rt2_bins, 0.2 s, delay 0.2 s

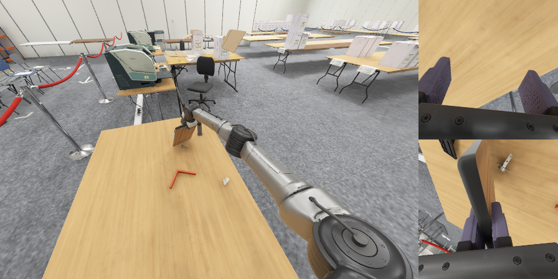R 722 -586 1023, 47 -17 -87, -81 30 -50, 13. L 251 370 945, 0 0 -100, 0 100 0, 94. Base. Head -56 42. Camera 207 -69 1548, 42 -62 -67, -83 -56 0

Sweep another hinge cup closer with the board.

0 128 128 127 128 128 128 254 128 128 128 128 128 128 0 128 128 128 128 128
